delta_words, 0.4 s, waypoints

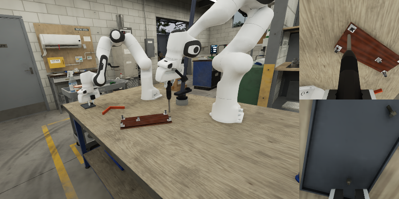R -550 380 1195, 0 100 0, 50 0 87, 14. L 99 172 805, -17 97 19, -74 0 -67, 28. Camera 1168, -2 30 95, 100 7 0

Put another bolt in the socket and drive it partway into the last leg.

R right 1 down 6 ccw 1 close 4 L up 1 close 28
